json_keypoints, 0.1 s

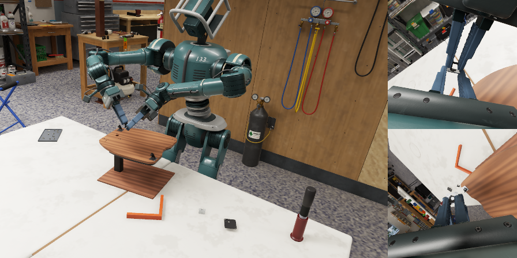R 540 -11 335, 3 66 -75, -44 -67 -60, 11. L 532 10 317, 86 -14 -50, -45 -68 -58, 24. Base. Camera 1336 731 808, -80 -44 -41, -52 85 10
{"right": {"points": [535.9, -89.5, 426.0, 546.9, -0.6, 344.7, 533.2, -21.2, 326.2]}, "left": {"points": [429.7, 26.3, 376.4, 522.6, -5.0, 303.7, 542.4, 25.0, 329.6]}, "base": [0.0, 0.0, 0.000]}

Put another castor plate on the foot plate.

{"right": {"points": [536.0, -89.3, 426.4, 544.8, -3.8, 342.1, 535.9, -17.1, 330.1]}, "left": {"points": [428.9, 25.6, 376.4, 517.8, -10.4, 298.4, 544.6, 29.6, 333.0]}}
